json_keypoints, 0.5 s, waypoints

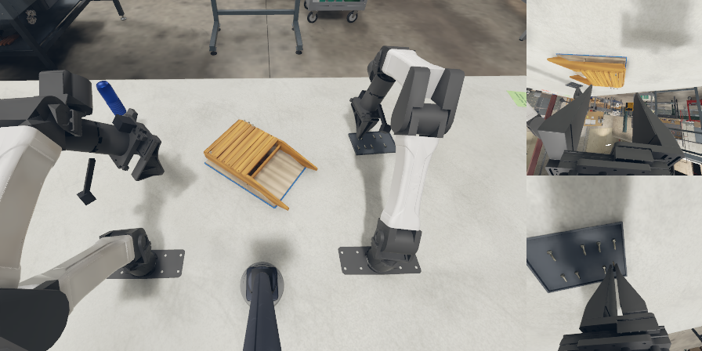R 463 -339 788, -4 15 -99, -13 98 16, 6. L 247 256 940, 45 -48 -75, 75 66 3, 70. Camera -90 -1 1392, 55 -1 -84, -2 -100 0
{"right": {"points": [467.8, -357.7, 906.2, 465.1, -351.8, 785.7, 461.6, -326.5, 789.8]}, "left": {"points": [192.8, 313.7, 1030.5, 280.6, 285.5, 941.5, 212.7, 226.6, 938.7]}}

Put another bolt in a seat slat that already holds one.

{"right": {"points": [403.1, -387.8, 906.0, 380.8, -410.9, 789.9, 369.7, -394.3, 790.5]}, "left": {"points": [193.1, 313.7, 1030.8, 280.8, 285.5, 941.7, 212.9, 226.6, 938.9]}}
